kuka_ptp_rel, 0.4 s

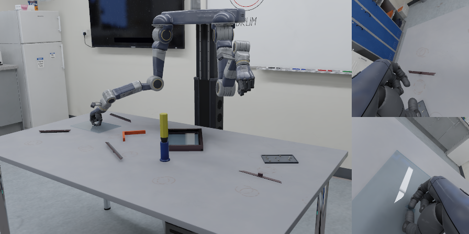R joints 26 16 5 60 -42 -61 78, 404 -511 0, 0 -6 -100, -4 -100 6, 0, tips 17 36 106, 19 54 109, 7 45 63, -10 43 56, -22 42 51. L joints 37 28 8 106 3 -97 -10, 422 488 291, 0 1 -100, -82 -57 0, 13, tips 18 -27 106, 17 -67 108, 6 -44 74, -10 -40 66, -21 -39 60. Torso joints 690. Base. Camera 1884 1194 602, -78 -57 -24, -59 81 -2

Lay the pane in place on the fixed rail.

R: PTP_REL {A1 -0.38, A2 -0.60, A3 0.26, A4 5.75, A5 1.69, A6 -3.92, A7 -3.71}
R: GRIP(0.2)
L: PTP_REL {A1 0.03, A2 -0.04, A3 0.03, A4 0.07, A5 0.04, A6 -0.02, A7 -0.04}
L: GRIP(13.2)
